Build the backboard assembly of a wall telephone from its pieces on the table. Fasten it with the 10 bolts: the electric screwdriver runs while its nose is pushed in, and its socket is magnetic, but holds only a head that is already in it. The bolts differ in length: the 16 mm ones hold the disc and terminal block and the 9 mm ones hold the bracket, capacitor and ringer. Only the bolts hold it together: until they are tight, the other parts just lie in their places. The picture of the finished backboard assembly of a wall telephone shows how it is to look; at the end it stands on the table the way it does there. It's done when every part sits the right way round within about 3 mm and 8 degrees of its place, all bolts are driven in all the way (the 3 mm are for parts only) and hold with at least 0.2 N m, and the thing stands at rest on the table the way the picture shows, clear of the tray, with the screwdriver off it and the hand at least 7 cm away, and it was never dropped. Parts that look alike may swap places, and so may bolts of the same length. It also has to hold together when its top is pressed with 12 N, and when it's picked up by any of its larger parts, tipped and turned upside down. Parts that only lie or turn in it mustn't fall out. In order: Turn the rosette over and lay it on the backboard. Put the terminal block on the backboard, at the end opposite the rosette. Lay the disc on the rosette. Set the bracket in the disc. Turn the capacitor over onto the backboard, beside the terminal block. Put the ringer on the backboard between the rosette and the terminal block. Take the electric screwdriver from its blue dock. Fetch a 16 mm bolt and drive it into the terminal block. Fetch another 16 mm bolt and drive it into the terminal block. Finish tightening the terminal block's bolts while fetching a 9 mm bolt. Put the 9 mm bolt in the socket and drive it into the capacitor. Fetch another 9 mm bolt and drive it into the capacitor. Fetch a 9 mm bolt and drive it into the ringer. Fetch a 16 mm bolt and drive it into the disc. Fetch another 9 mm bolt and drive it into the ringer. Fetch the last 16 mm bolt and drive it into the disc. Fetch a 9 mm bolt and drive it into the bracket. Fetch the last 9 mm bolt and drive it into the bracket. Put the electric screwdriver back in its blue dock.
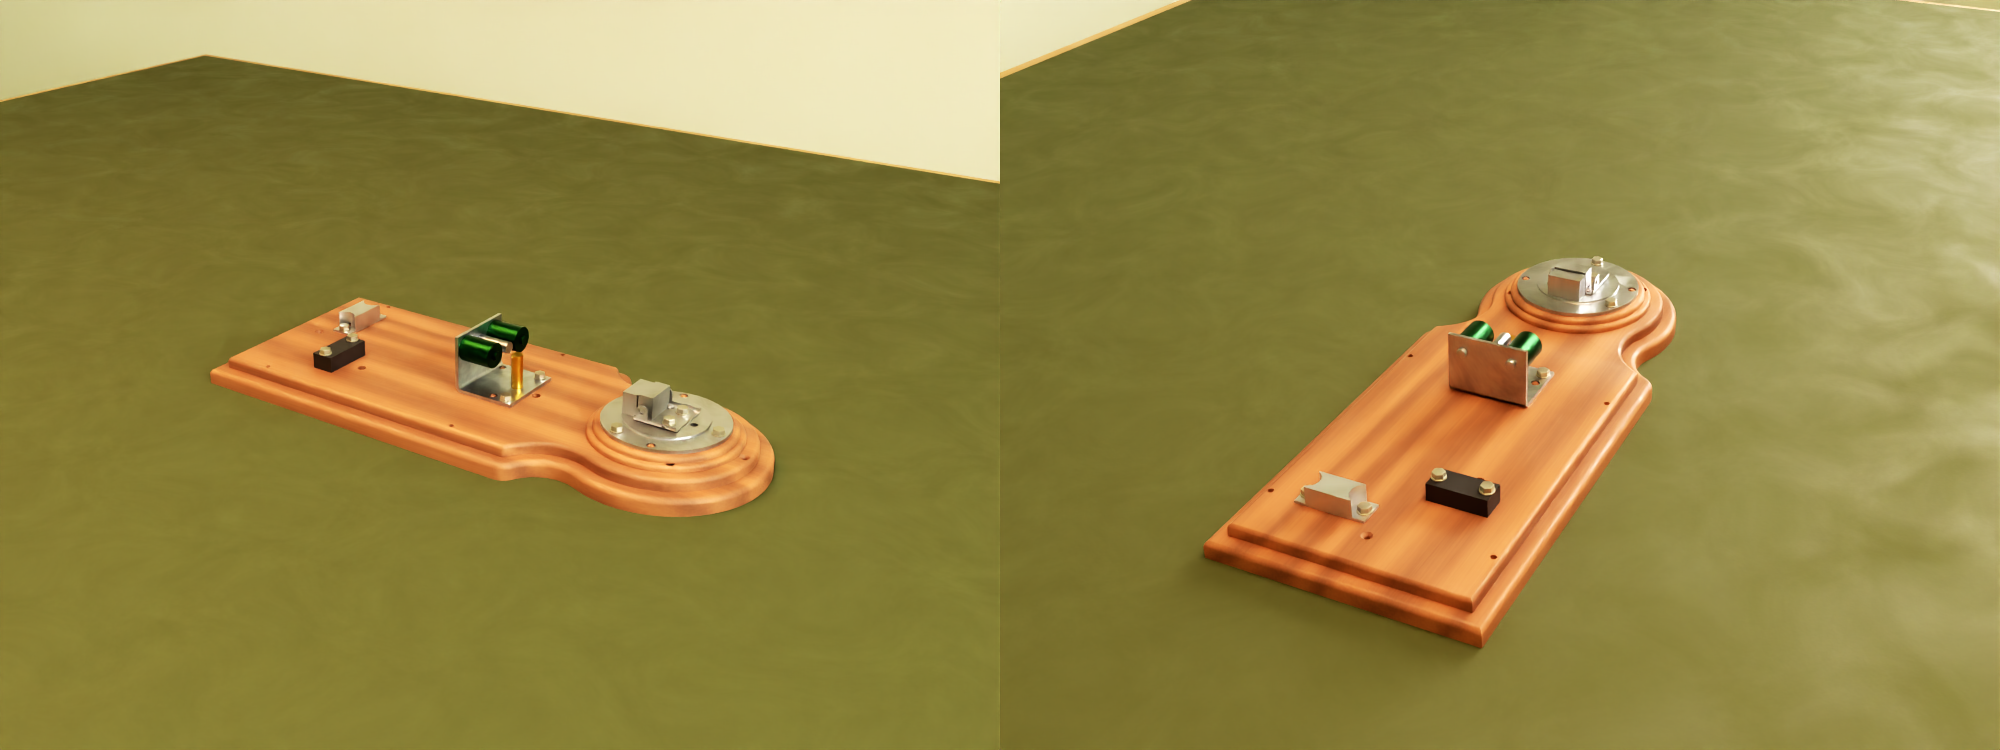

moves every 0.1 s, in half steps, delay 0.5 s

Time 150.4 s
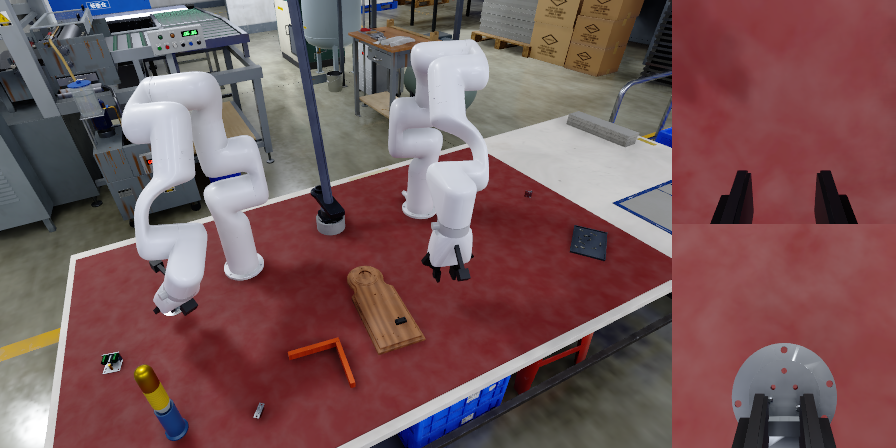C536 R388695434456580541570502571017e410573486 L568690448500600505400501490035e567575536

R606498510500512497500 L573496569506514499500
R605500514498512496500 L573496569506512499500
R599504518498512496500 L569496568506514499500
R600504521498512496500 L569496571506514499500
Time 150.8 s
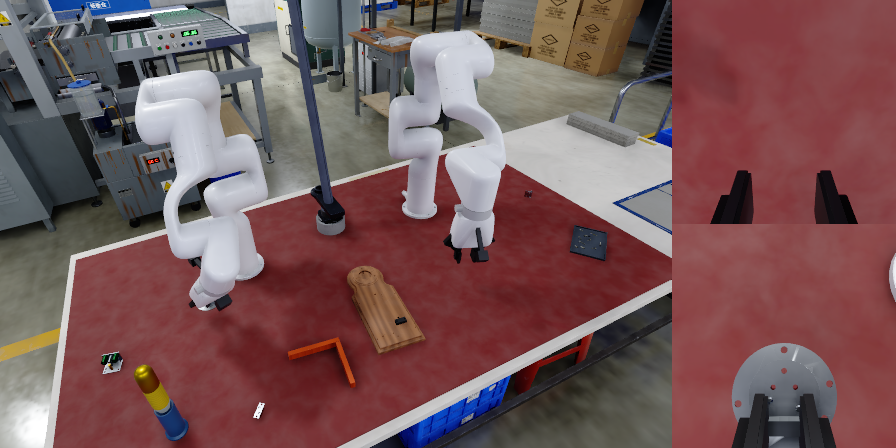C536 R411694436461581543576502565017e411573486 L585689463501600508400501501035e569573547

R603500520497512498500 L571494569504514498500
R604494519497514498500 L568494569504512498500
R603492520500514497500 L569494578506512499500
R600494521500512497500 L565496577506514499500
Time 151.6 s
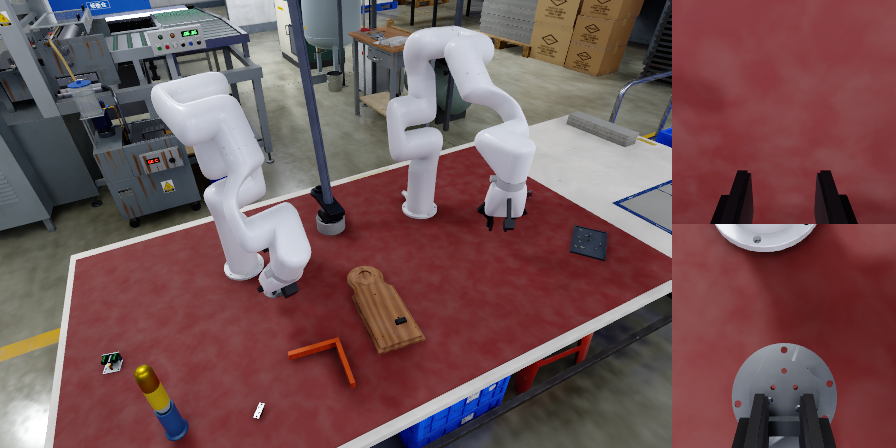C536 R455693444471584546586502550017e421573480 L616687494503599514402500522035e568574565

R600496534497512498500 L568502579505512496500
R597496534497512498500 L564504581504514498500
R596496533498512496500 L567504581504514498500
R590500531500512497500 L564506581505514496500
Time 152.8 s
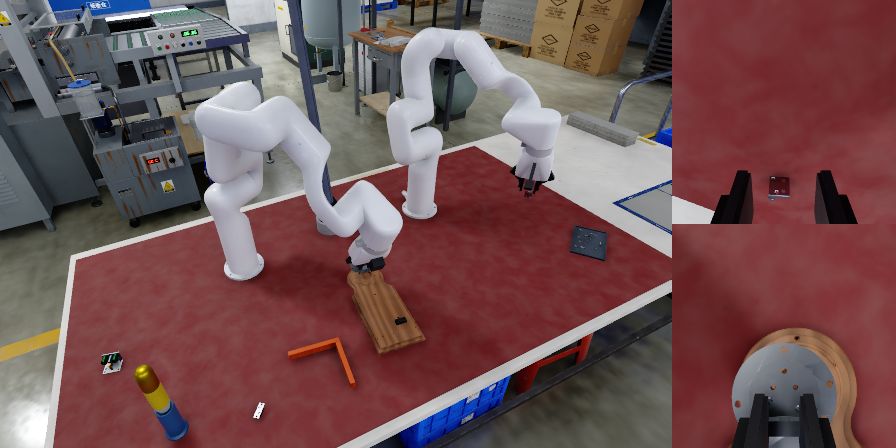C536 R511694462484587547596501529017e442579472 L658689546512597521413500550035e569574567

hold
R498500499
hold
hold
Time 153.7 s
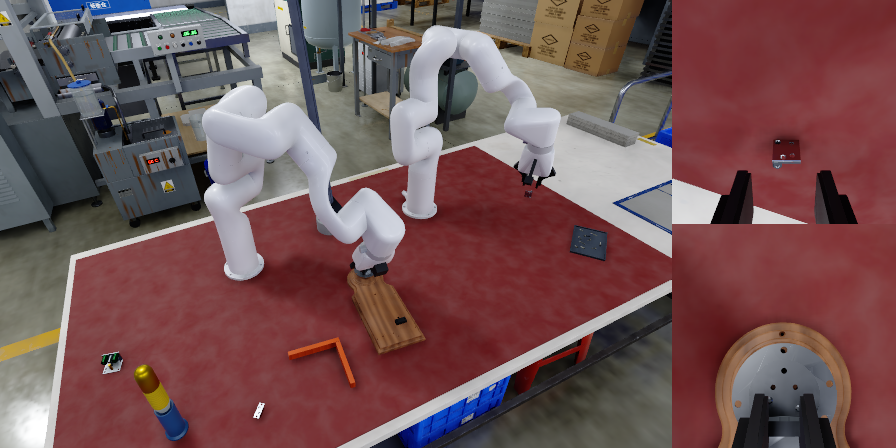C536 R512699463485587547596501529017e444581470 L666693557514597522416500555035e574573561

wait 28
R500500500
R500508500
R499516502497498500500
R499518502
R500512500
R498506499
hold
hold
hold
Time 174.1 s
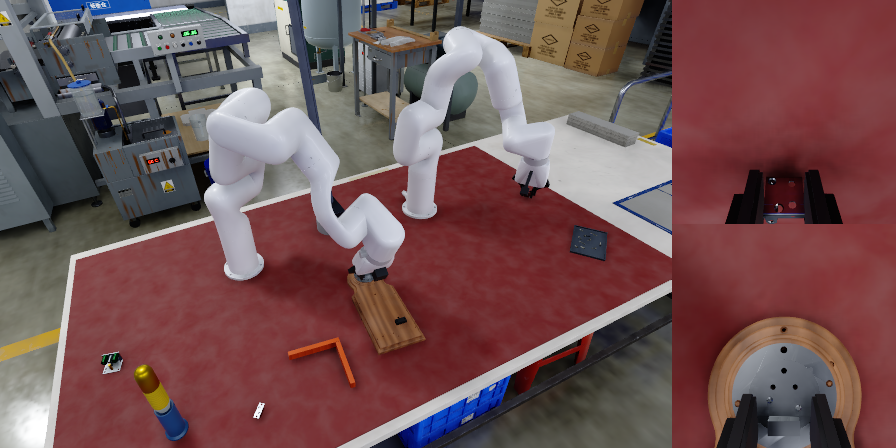C536 R512703463484587546595501530030e446582469 L668707562515597521417500556022e588576546

L500500500
hold
hold
hold
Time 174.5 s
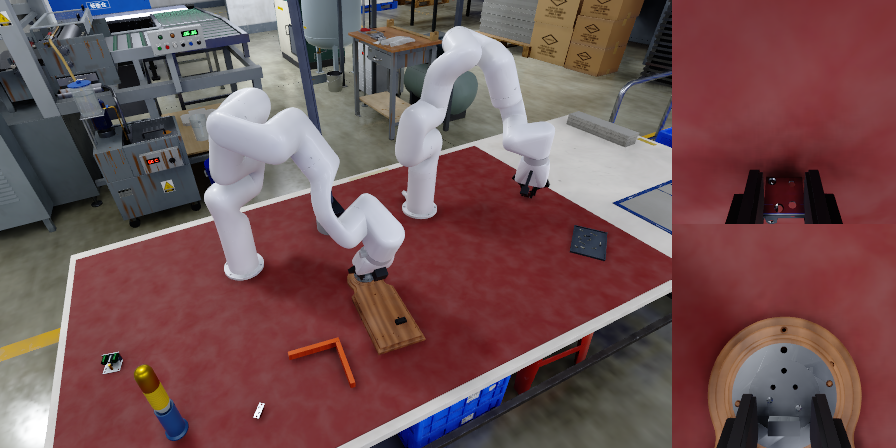C536 R512703463484587546595501530030e446582469 L668707562514597520417501556022e587576547

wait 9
R501492498 L500492500
R501472496 L498474499
R505452486500500497508 L495456494500496500500
R510438477500500490500 L489448484498492503500
R511432468501502476500 L480450467495484506500
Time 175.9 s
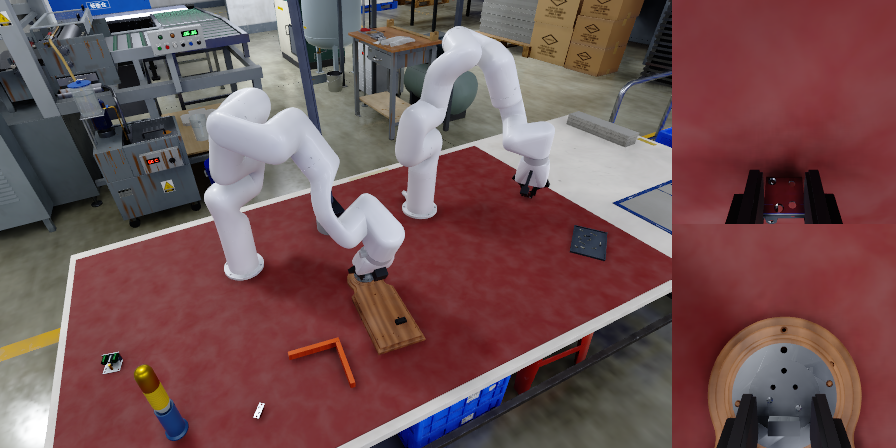C536 R512703463484587546595501530030e446582469 L668707562515597520417501556022e587576547

R519428459502502458500 L468460446491472508500
R521426453500504447500 L456470426490464510500
R525422451498504443500 L447476417490460513500
R530422450495504444500 L444478415490460513500
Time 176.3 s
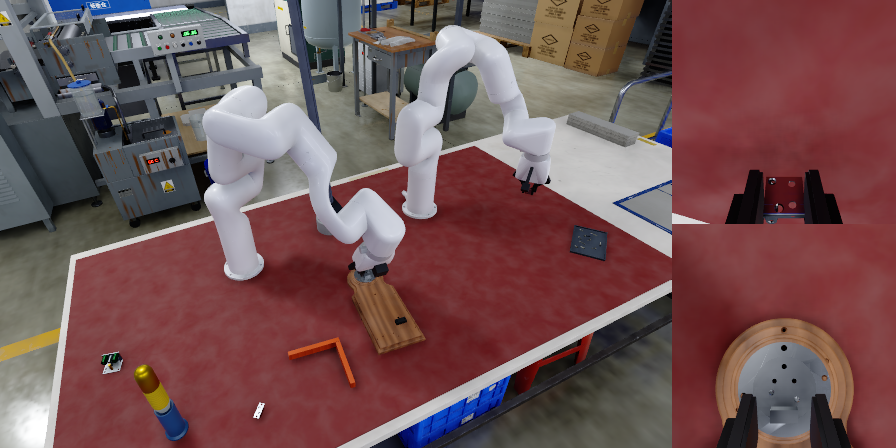C536 R513696461486588546595500530032e442579472 L667700561515597520416501555022e579574555

R532424449494504442500 L444478412489458514500
R530422447489506442500 L439478408491456516500
R526422449488508443500 L438476410492458517500
R524430455489508449500 L435476413495458516500
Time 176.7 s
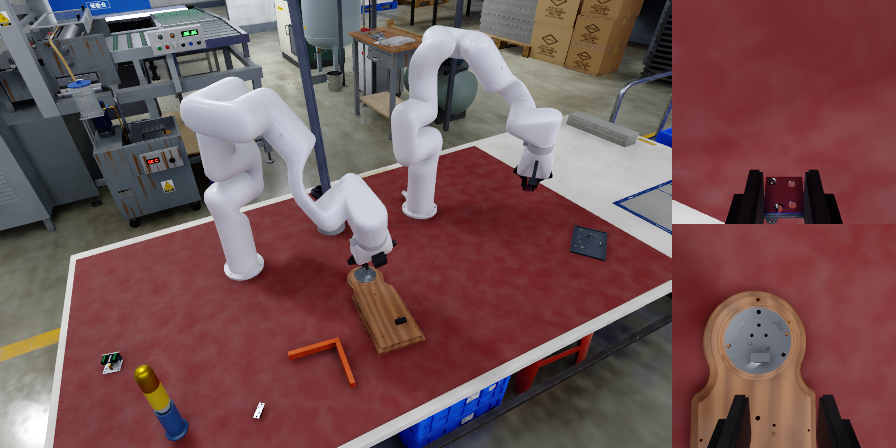C536 R517680452516588545591469528038e429574478 L659692548505599515406499535022e571573562

R524450468492506461500 L436476419495458516500
R527478485494504475500 L432476418495458519500
R528502499497502488500 L427474417497458520500
R524514508 L424474415500458520500
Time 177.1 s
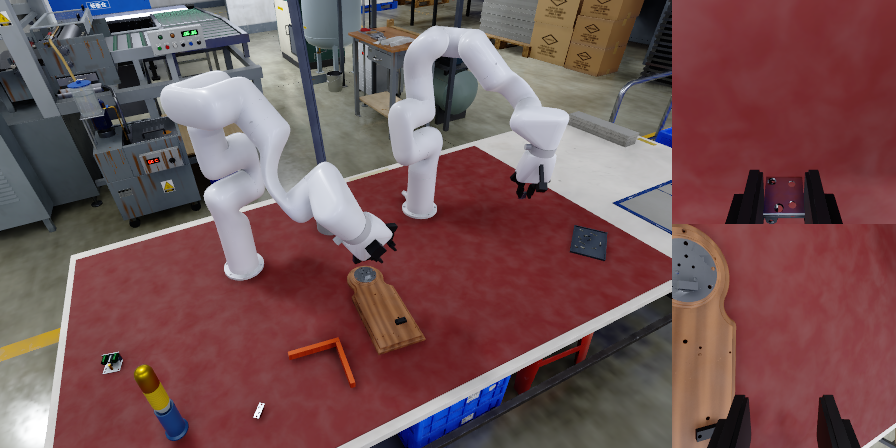C536 R524662440553575539571435529038e420573484 L646688529491599508400491504022e568573564

L426476419500458520500
L426478419501458521500
L431478419503460522500
L432478421505460524500
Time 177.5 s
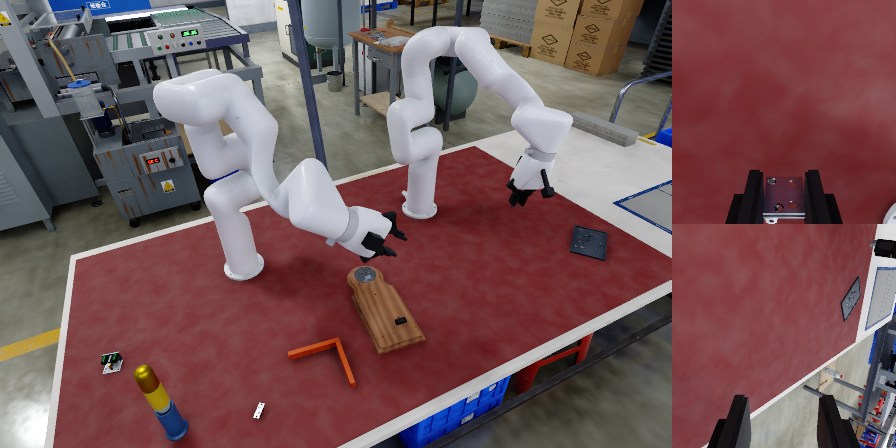C536 R529654434572562532554421531038e419573485 L632682512478598501406479473022e567574565

L429478425505460524500
L425478427507462523500
L422480428509462524500
L425480430508462526500
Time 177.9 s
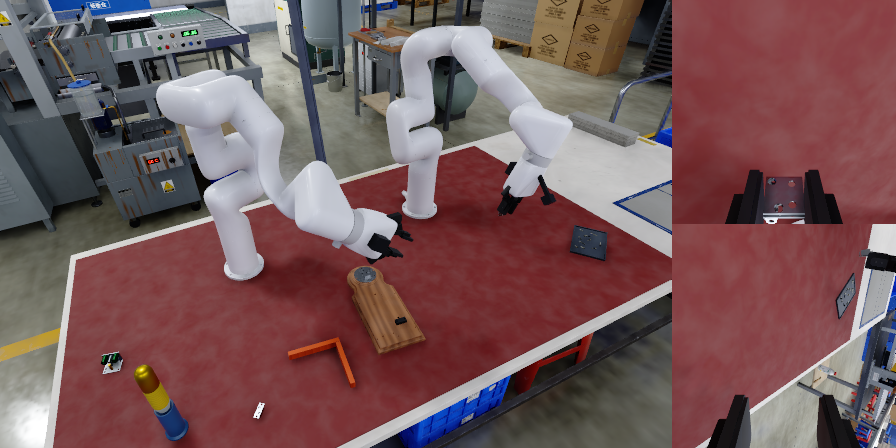C536 R531655435572561532553421531038e420573484 L616677494465594493423467446022e567573563

L424480432509462527500
L421480435512464527500
L419480438512464527500
L420480439512466527500
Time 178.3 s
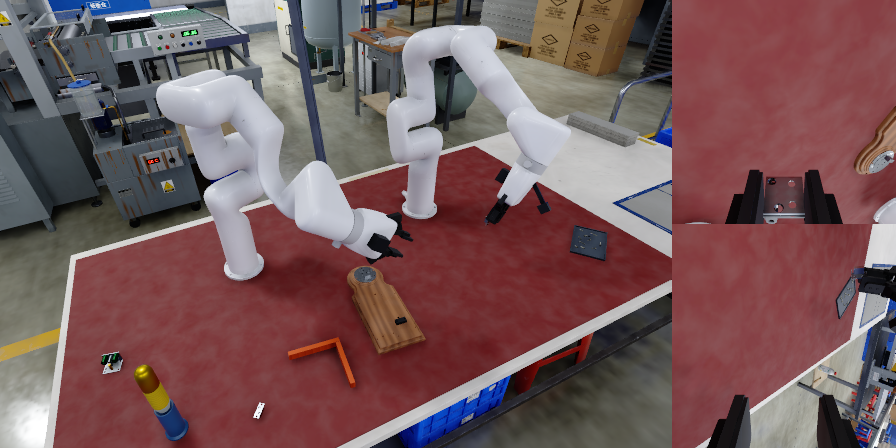C536 R531655435572561532553421531038e420573484 L601672478453587487448460425022e568573560

L418482440514468528500
L417480437515468529500
L416476436515468529500
L418480443515472527500
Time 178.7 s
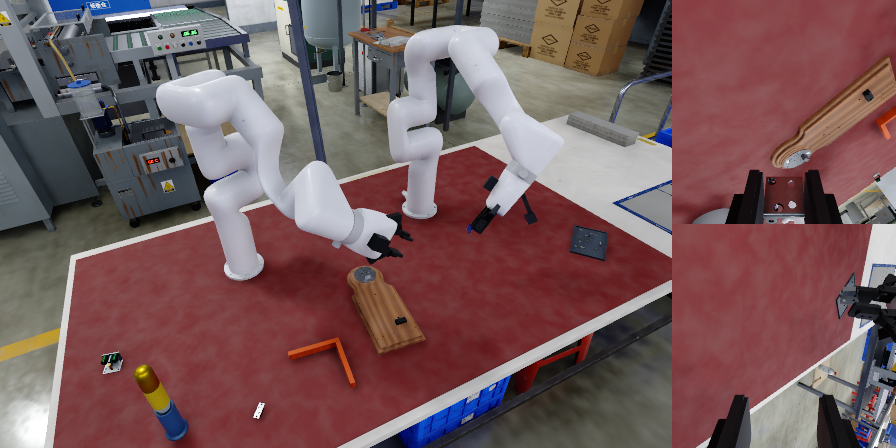C536 R531655435572561532553421531038e420573484 L584668464442579479478461411022e568573558

L430496454510480520500
L444508465505488514500
L460516477
L476516489
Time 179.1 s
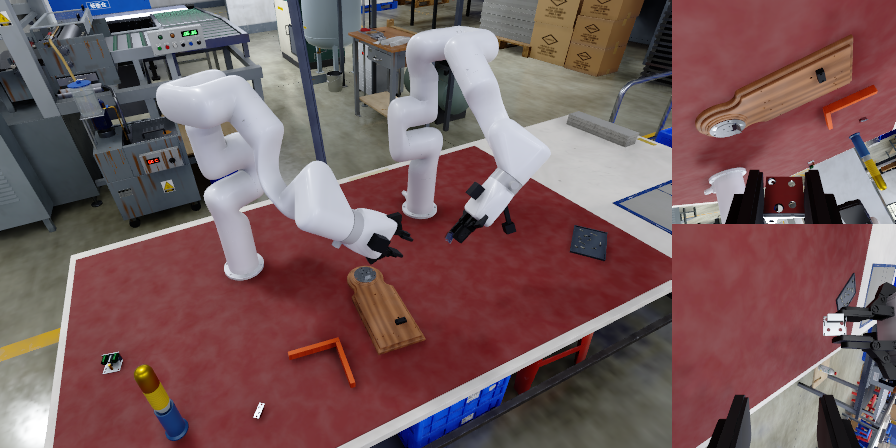C536 R531655435572561532553421531038e420573484 L567664451432568473508470405022e568573553

L488510496500498500500
hold
hold
hold
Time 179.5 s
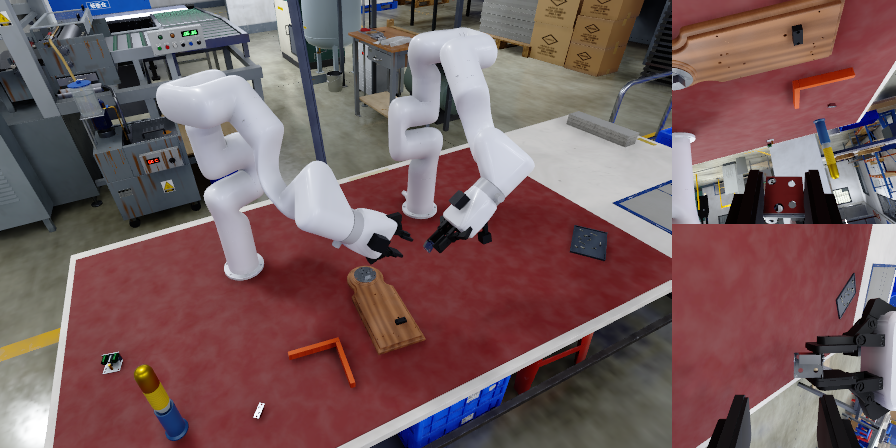C536 R531655435572561532553421531038e420573484 L552663442428561469523479405022e568573549

hold
hold
L500500500
hold
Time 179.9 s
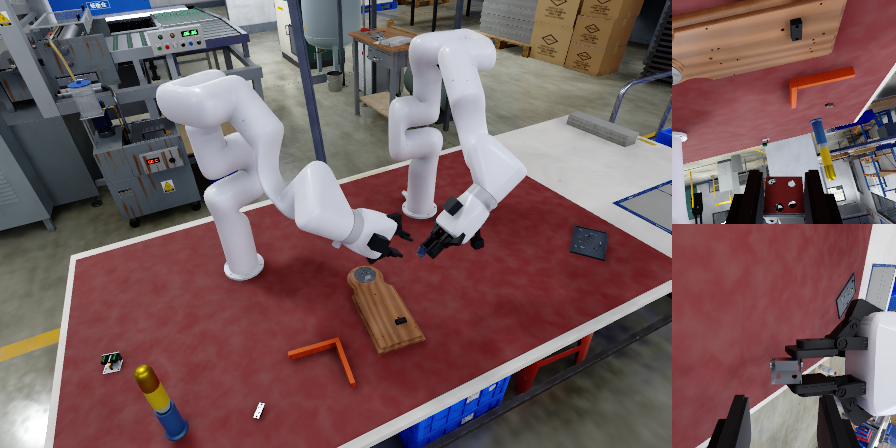C536 R531655435572561532553421531038e420573484 L550665441428561468524479405022e568573548

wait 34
R508506503
R517514511
R528522516498498499500
R533526515
R532528517501500498500
R528522516
R521518509
R516512509
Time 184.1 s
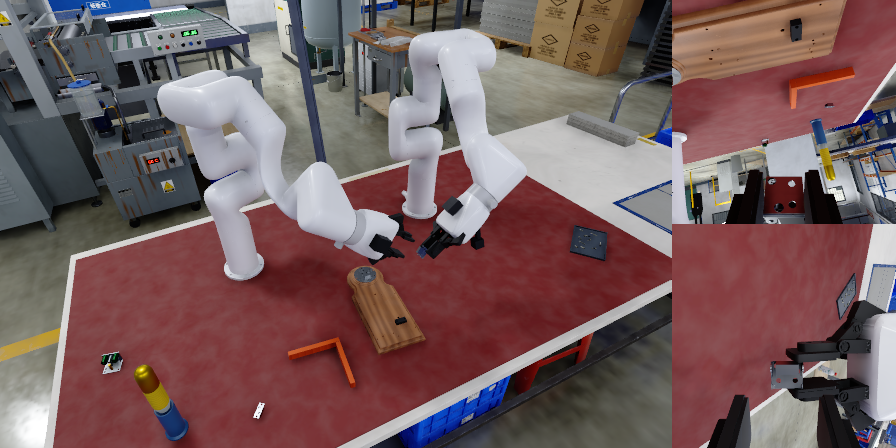C536 R534657437572561532553421531038e423573482 L550665441428561468524479405022e568573548

R509508504
R503502500498500499476
hold
hold
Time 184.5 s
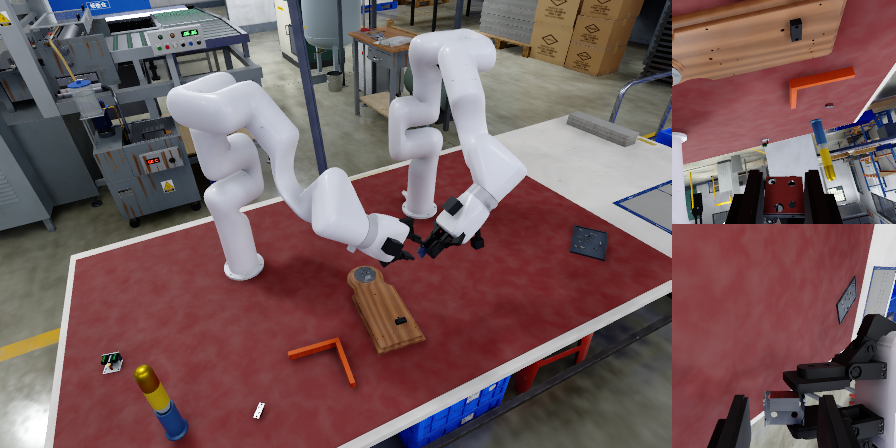C536 R540663440573560533552420531038e428574479 L550665441428561468524479405022e568573548

hold
hold
hold
hold
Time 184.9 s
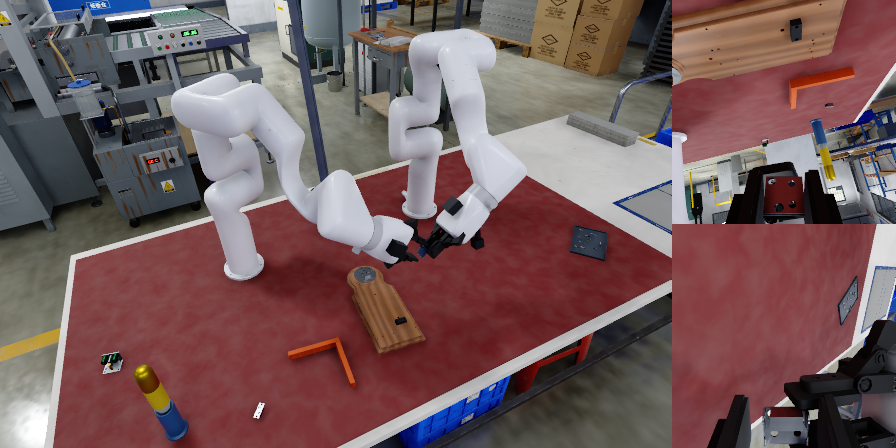C536 R542664441573560532552420531038e428574479 L550665441428561468524479405022e568573548

hold
hold
hold
hold
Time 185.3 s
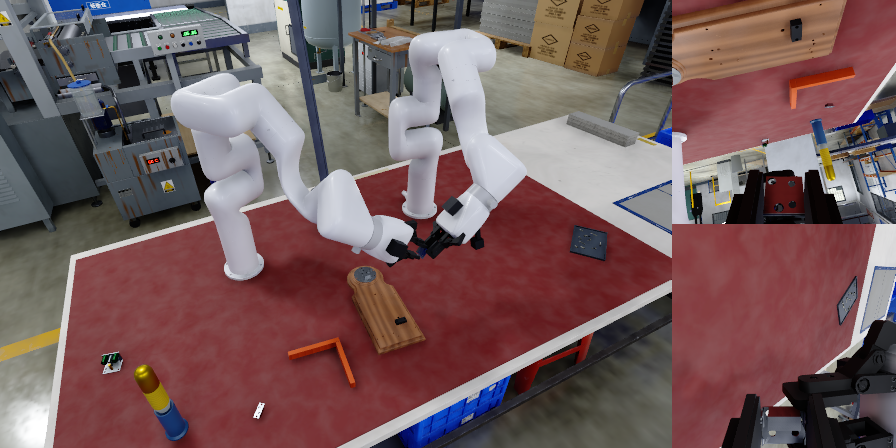C536 R542664441573560532552420532026e428574479 L550665441428561468524479405022e568573548

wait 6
R500500500
hold
hold
hold
L500500500500500500515
L500500500500500500513
hold
hold
hold
hold
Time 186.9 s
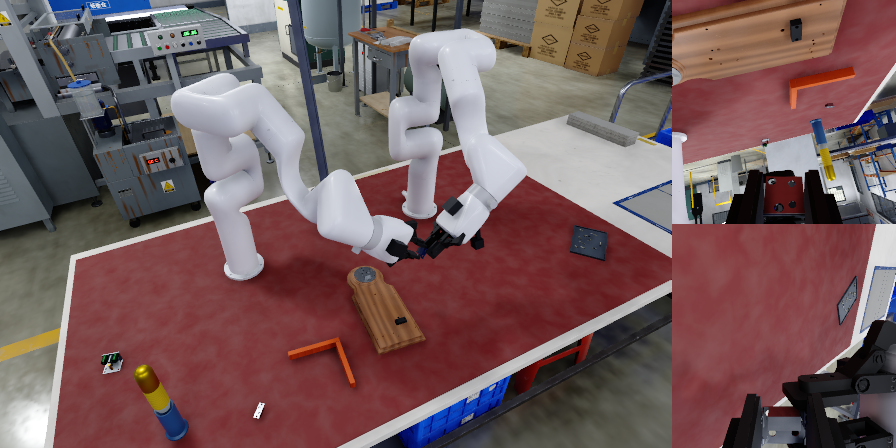C536 R542664441573560532552420531025e428574479 L550665441428561468524479405023e568573548

hold
hold
hold
hold
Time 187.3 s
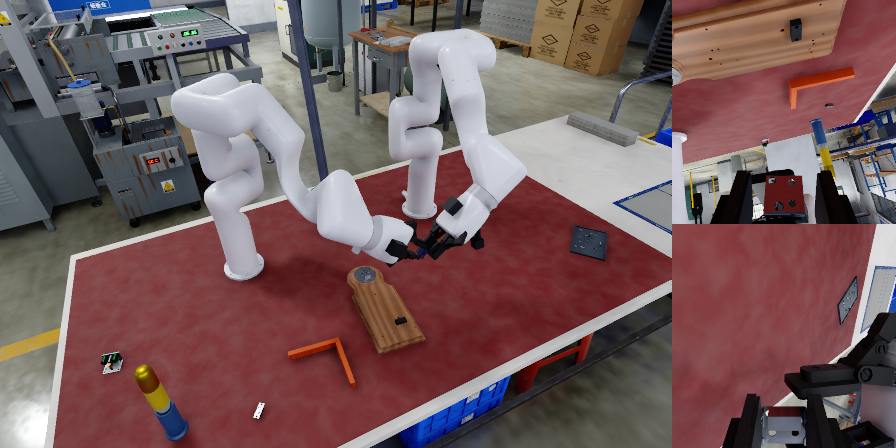C536 R542664441573560532552420531025e428574479 L550665441428561468524479405035e568573548

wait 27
L503496502
L517486508
L533474513
L547462521
L547458524
L542466517
R499500502497498500500 L524478511
R494500505484490501500 L512488507
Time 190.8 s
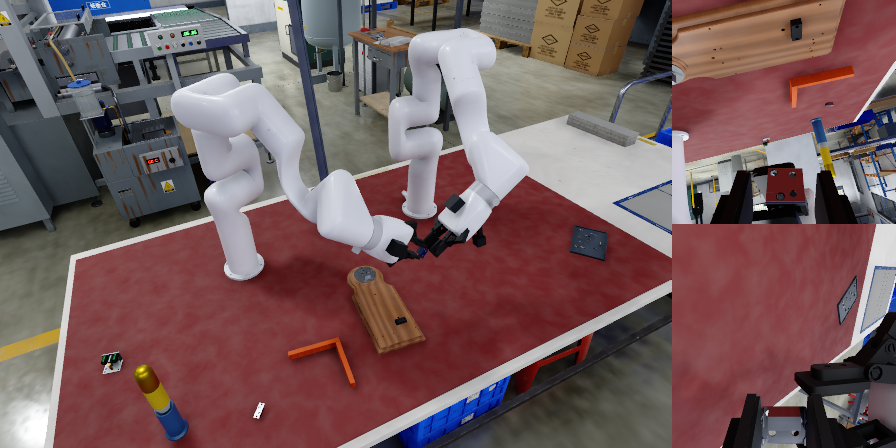C536 R542664441573560532552420531025e428574479 L554662443428561468525479405035e568573551

R489502512468480499500 L503496502
R483504515454468498500
R478508519443460499500
R477506520438456498500
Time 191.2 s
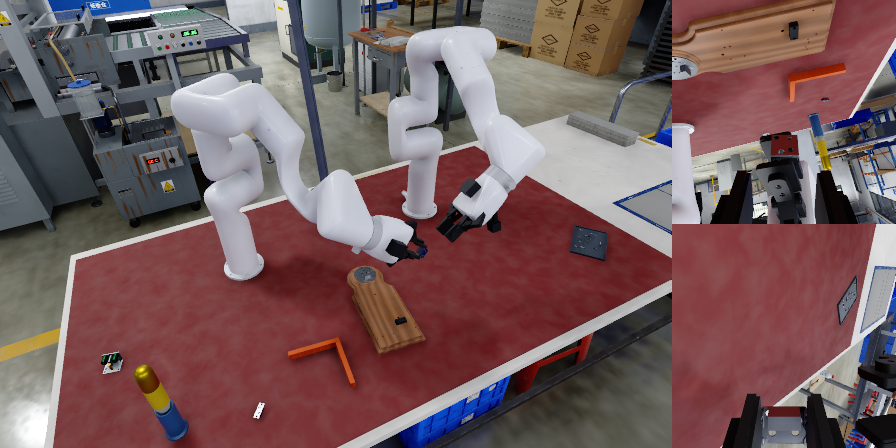C536 R542664441573560532552421532025e428574479 L562655447428561468524479405035e568573555

R473510525438450503500
R470512520439448504500
R473514522441446505500
R474518521441444508500
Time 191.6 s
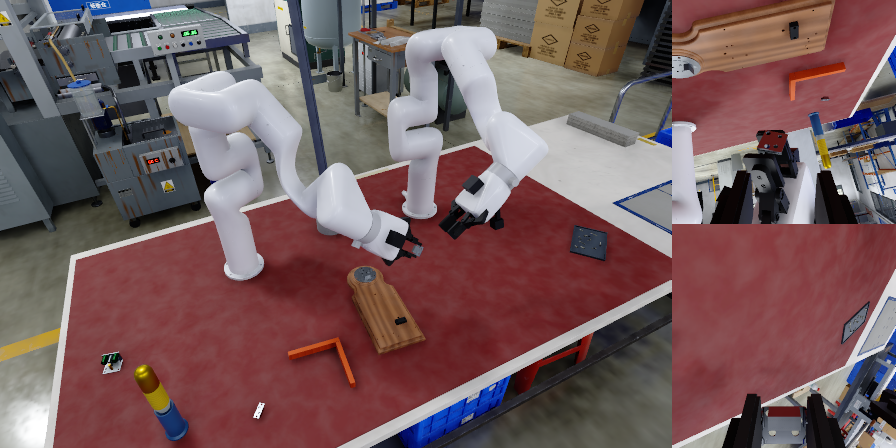C536 R538665444567569527539436566025e425573483 L563654447428561468524479405035e568573556

R477516520444442510500
R475520519447442513500
R473524519449440514500
R471528521453438515500
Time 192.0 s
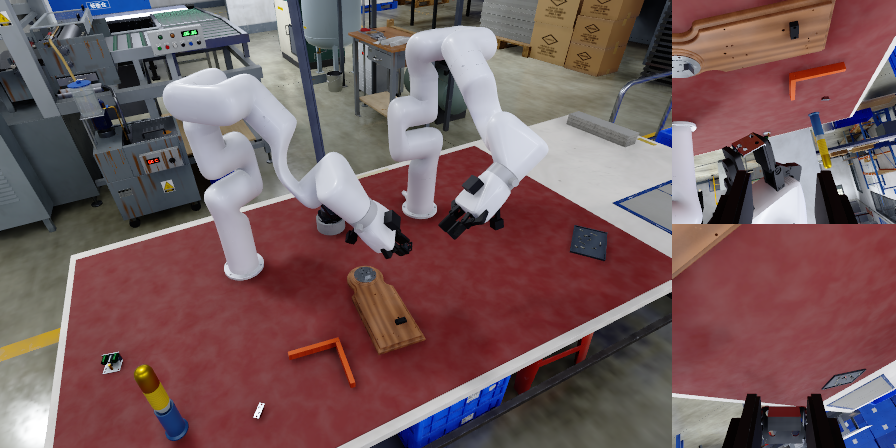C536 R532668449557580516507475597025e419573488 L563654447428561468524479405035e568573556

R470528523455436519500
R473528522459434521500
R474528521460434522500e502502514
R474530521463434525500
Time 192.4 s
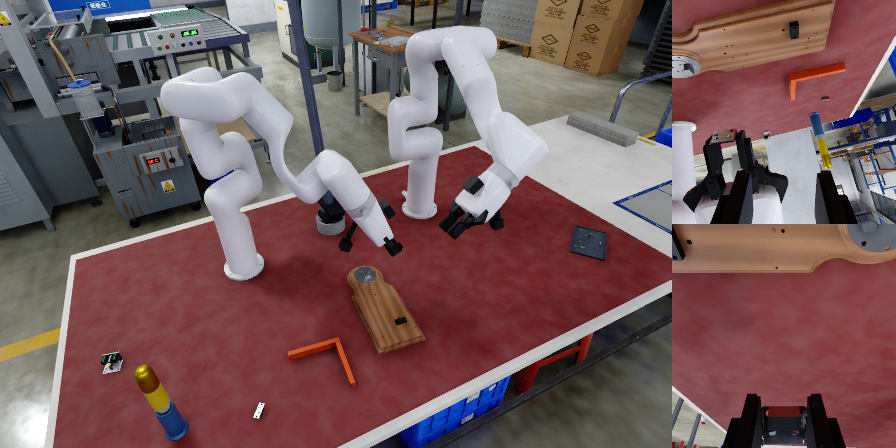C536 R527672453545589504464514592025e416573491 L563654447428561468524479405035e568573556

R473534522464432528500
R471534518470434530500
R470540523473432532500
R474540521476436532500
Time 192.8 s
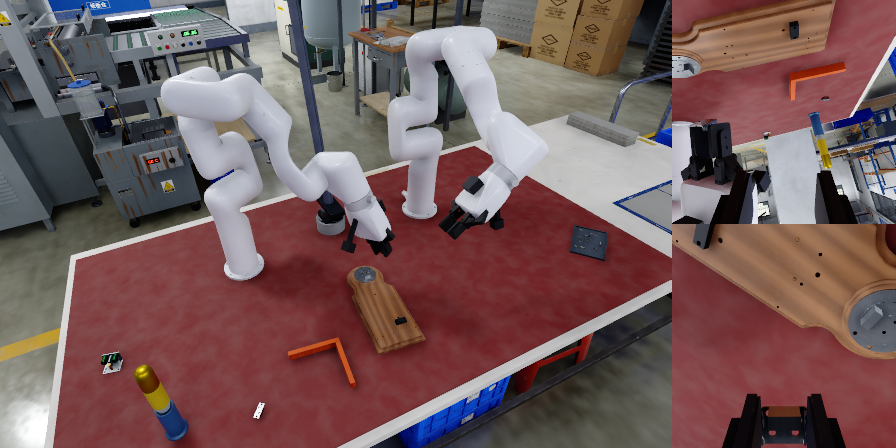C536 R521678457532595493422530555025e416573494 L563654447428561468524479405035e568573556

R478540519479448527500
R487538510487466517500
R494538505494480511500
R496536502498490506500
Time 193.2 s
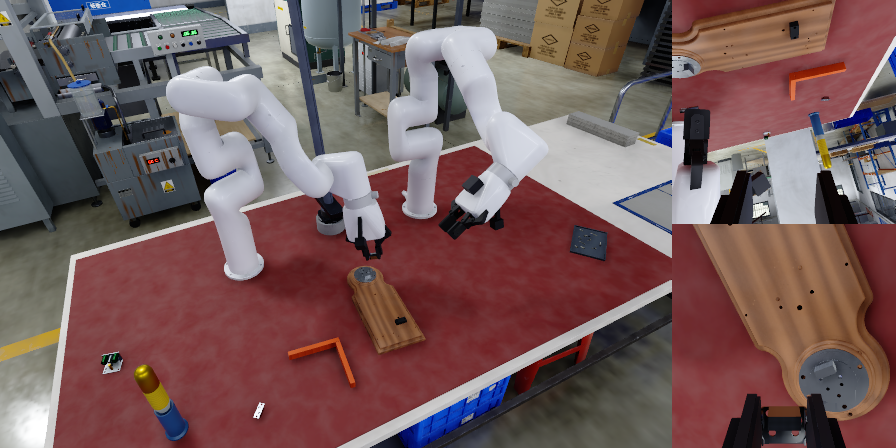C536 R515686462517597482402517502025e418573494 L563654447428561468524479405035e568573556

R499530502499496502500
R500518503
hold
hold
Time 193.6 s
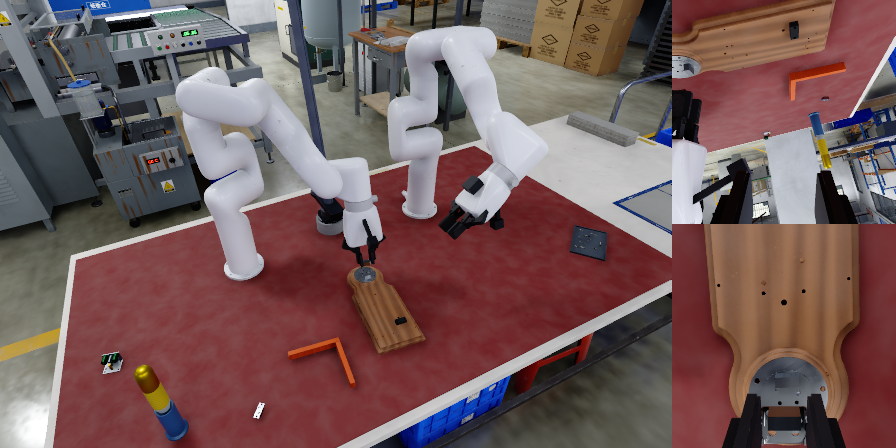C536 R511695464508597476404501472025e424573490 L563654447428561468524479405035e568573556

hold
hold
hold
hold
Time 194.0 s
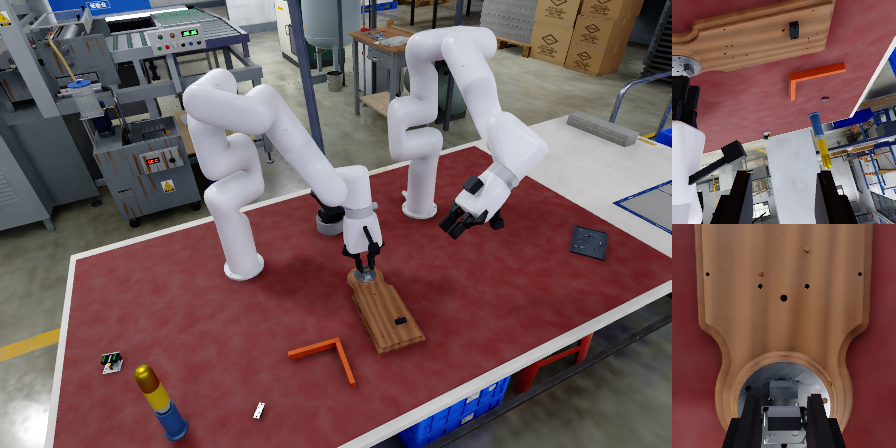C536 R511699465508597475405500470025e427574487 L563654447428561468524479405035e568573556

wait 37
R500506497502500501500
R500514497503498502500
R500518497503498502500
R501516498
hold
R500504500
hold
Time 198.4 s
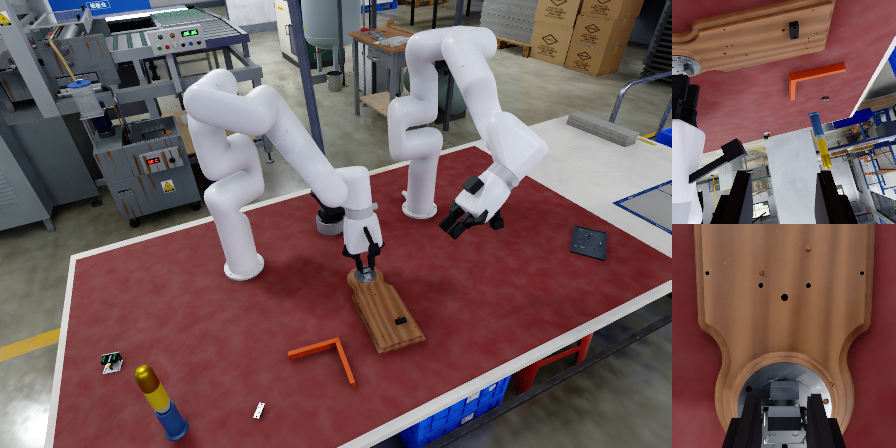C536 R511700465507597476405499470025e428574485 L563654447428561468524479405035e568573556

hold
hold
hold
hold
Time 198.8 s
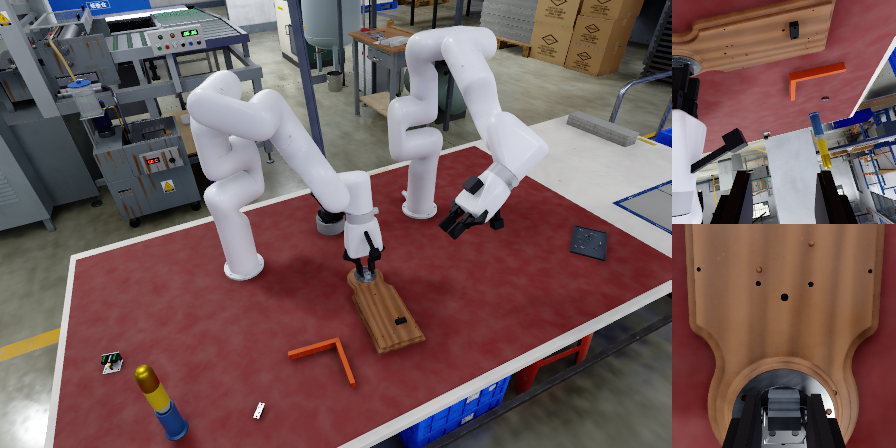C536 R511702464507597477405499469025e430574483 L563654447428561468524479405035e568573556

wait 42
R500500500500502500500
R500502500
R500504500
R500506500
hold
R500502500
hold
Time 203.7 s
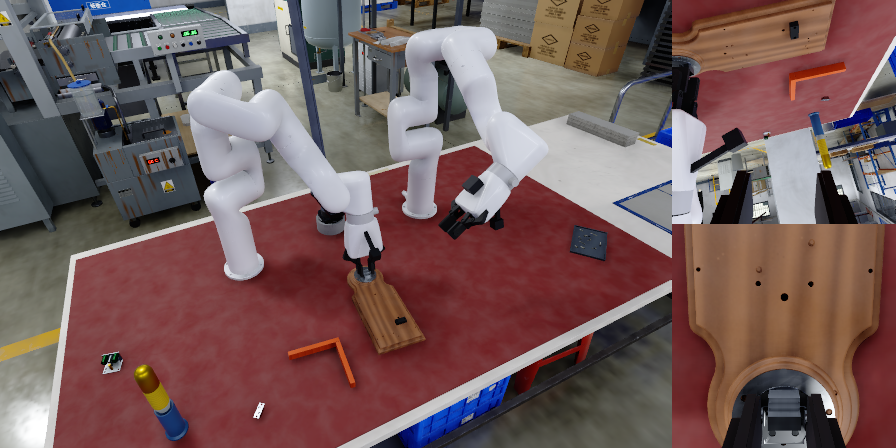C536 R511703464507597477405499470025e431574483 L563654447428561468524479405035e568573556

hold
hold
hold
hold
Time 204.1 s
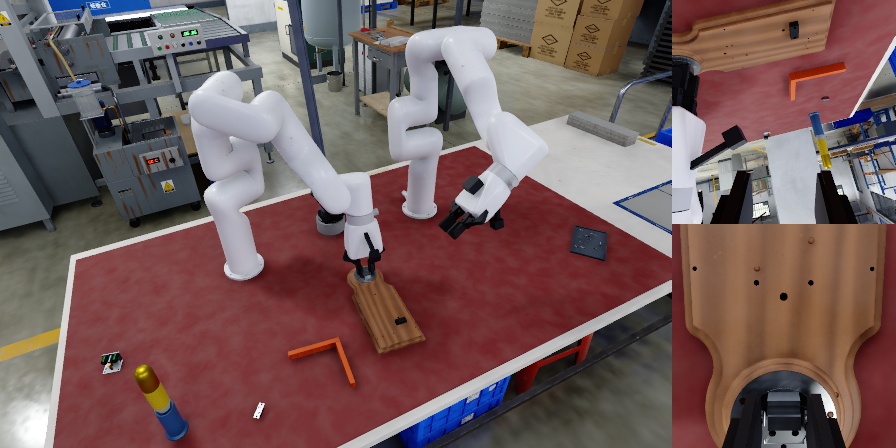C536 R511703464507597477405499470025e431575482 L563654447428561468524479405035e568573556

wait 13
R500502500500500500515
R500502500500500500513
hold
hold
hold
R500498500
hold
hold
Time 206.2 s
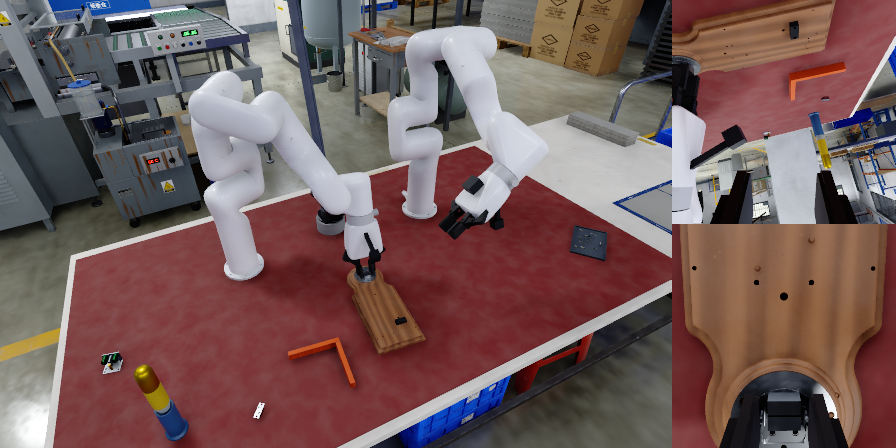C536 R511704464506597477405499470037e432575482 L563654447428561468524479405035e568573556

hold
hold
hold
hold
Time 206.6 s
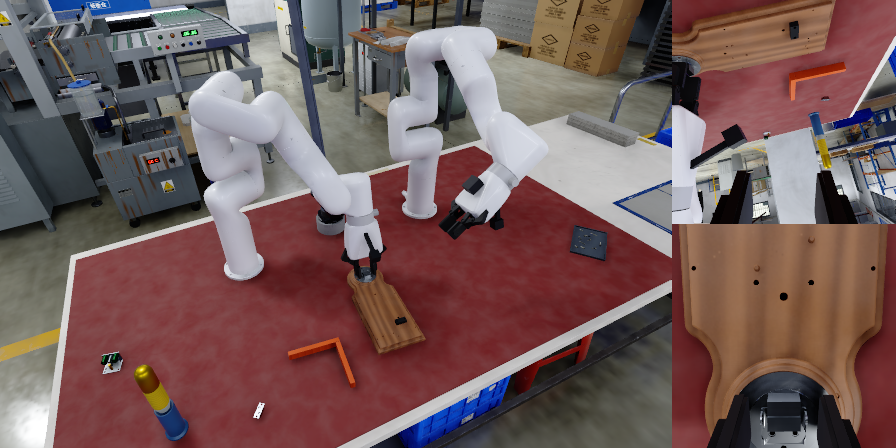C536 R511704464507597477405499470039e431575482 L563654447428561468524479405035e568573556

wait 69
L498500499500500500489
R499484502 L489506494500498507500
R497466500500500500486 L474512491499496517500
R492456491500502500500 L458520486498494529500
R480458480502506501500 L445522476498492539500
R470472457504508501500 L436528472498492546500
R457490432506512502500 L429532471498492552500
R446502416506516502500 L429534474498494552500
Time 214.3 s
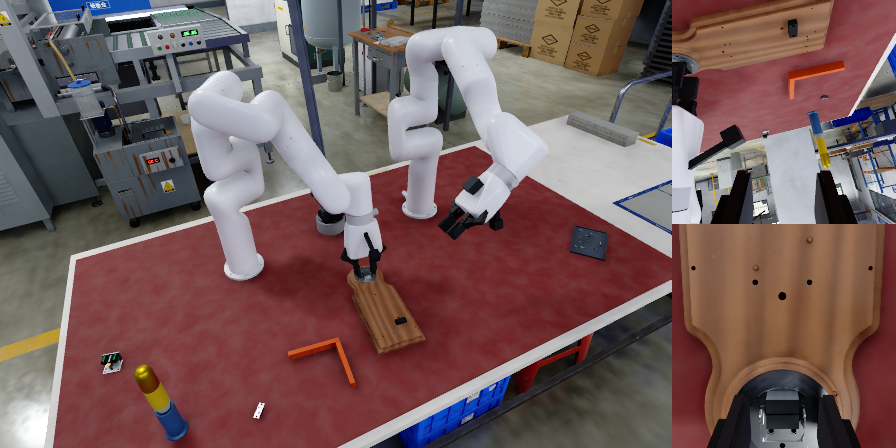C536 R511701465507597477405500470039e428574485 L561655446426559467526480406028e568573554

R441504415506516502500 L431532475498494552500
R440502417506514502500 L435524476497496543500
R445500423506514502500 L443514479498498529500
R447500422506516499500 L458504483499498514500
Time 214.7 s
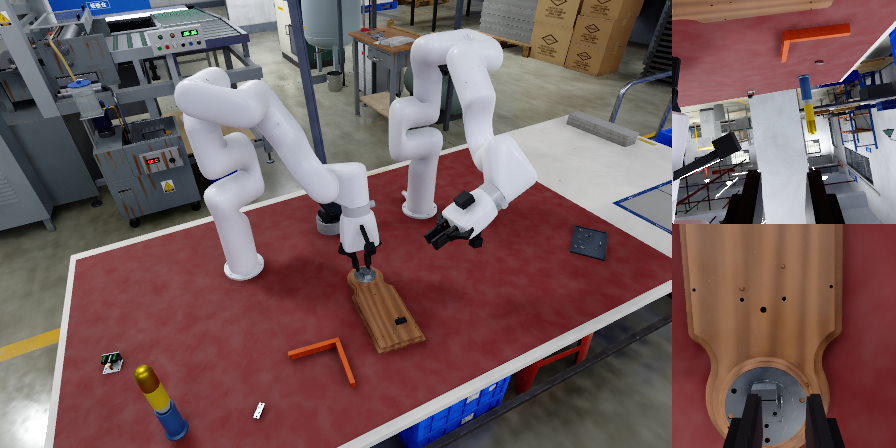C536 R506694458505598479403500475025e421573491 L548660441414534463535488407024e571574540

R443500416506516499500 L468502489
R442500418506514502500 L484498491
R443498416504514501500
R441498415506516499500
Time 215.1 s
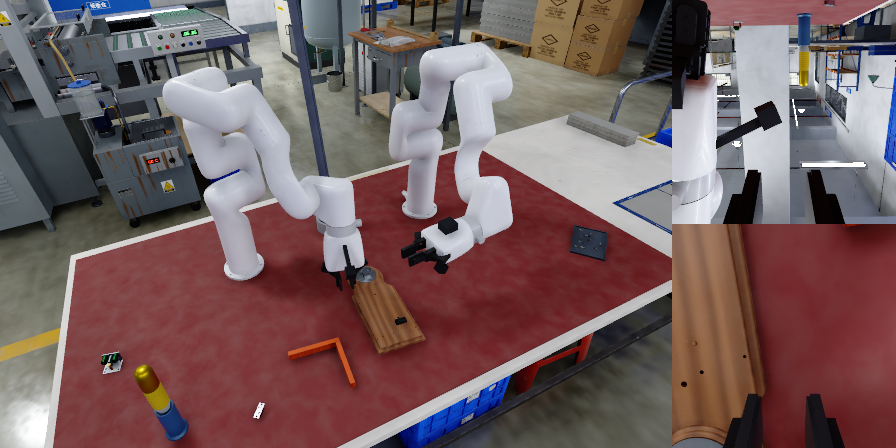C536 R493694440502599483401499486025e419573490 L534666435408504460540500408024e574580522

R442498418506516499500 L499500502
R441496415506516499500
R443496416507514500500
R443494414506514499500
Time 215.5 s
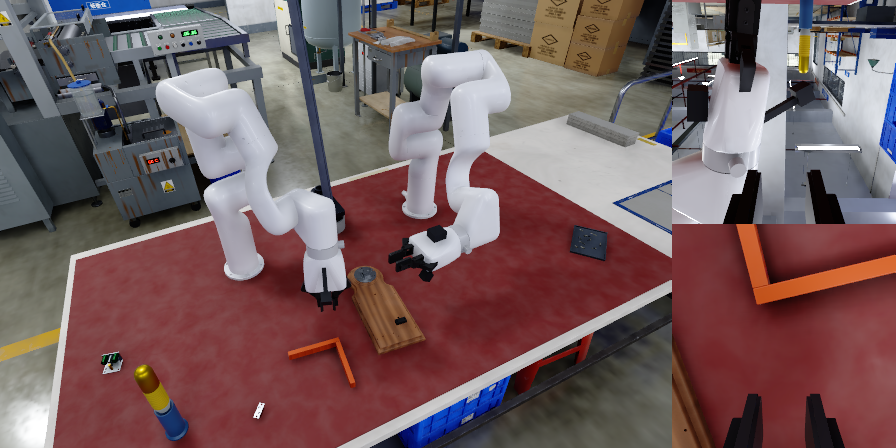C536 R481694422500599488400500497025e419573486 L528667433409501459541501409024e573581521

R440496417504516501500
R439498416504516501500
R446498419506514499500
R450502424506514499500
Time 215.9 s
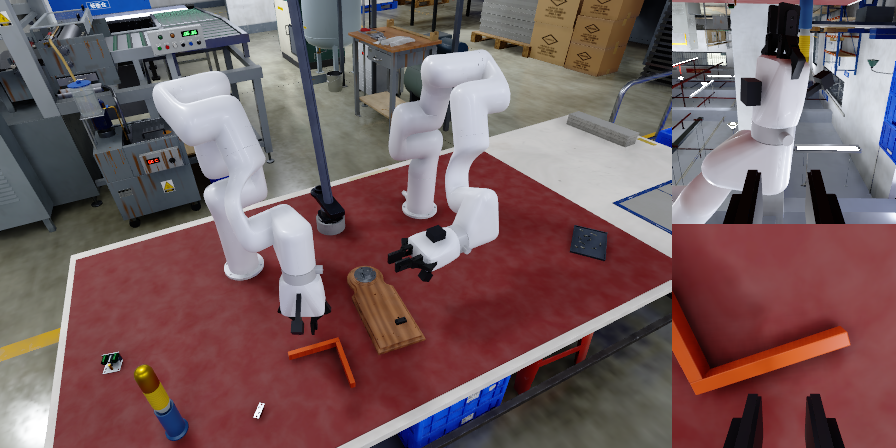C536 R468694404500600493400500509025e421573479 L528667433409501459541501409024e573581521

R455508433504512498500
R468516456503508500500
R487522480
R499516494
